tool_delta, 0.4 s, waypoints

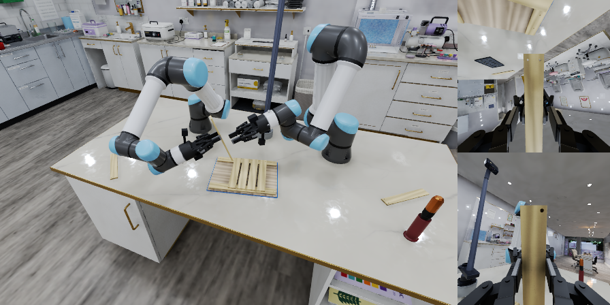R -72 543 828, 91 -34 25, 22 -13 -97, 36. L 13 555 846, -91 34 -25, 22 -14 -97, 48. Camera 805, -2 60 80, 100 3 0

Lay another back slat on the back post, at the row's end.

R500500500500500500496 L500500533499500500500
